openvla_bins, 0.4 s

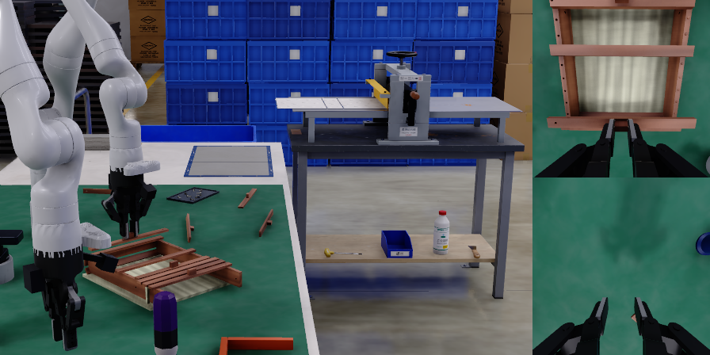R -325 247 1309, 1 97 25, 58 20 -79, 36. L -316 113 1874, 0 97 25, -72 17 -67, 17. Camera 669, 0 -97 -24

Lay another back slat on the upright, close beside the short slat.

102 147 66 127 195 146 109 128 130 128 128 128 128 34
